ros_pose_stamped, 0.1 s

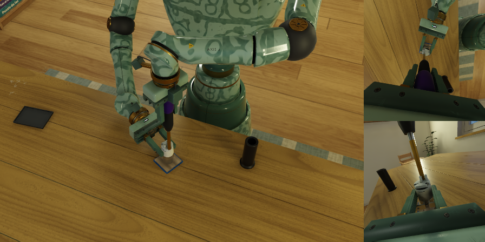R 471 -17 64, 49 86 -14, 87 -50 0, 35. L 481 -1 244, 1 -1 -100, -90 44 -2, 35. Base. Camera 1075 285 989, -60 -25 -76, -37 93 -1
right_pose: {position: {x: 0.4706, y: -0.0171, z: 0.0642}, orientation: {x: -0.653, y: -0.380, z: -0.567, w: 0.329}}
right_gripper: {position: 0.0355}
left_pose: {position: {x: 0.4805, y: -0.0015, z: 0.2444}, orientation: {x: -0.530, y: 0.848, z: -0.007, w: 0.002}}
left_gripper: {position: 0.0346}
base: {forward: 0.0000, left: 0.0000, turn_left: 0.000}

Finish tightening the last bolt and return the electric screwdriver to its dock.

right_pose: {position: {x: 0.4724, y: -0.0181, z: 0.0646}, orientation: {x: -0.654, y: -0.379, z: -0.568, w: 0.327}}
right_gripper: {position: 0.0330}
left_pose: {position: {x: 0.4793, y: -0.0021, z: 0.2454}, orientation: {x: -0.529, y: 0.849, z: -0.006, w: -0.005}}
left_gripper: {position: 0.0246}
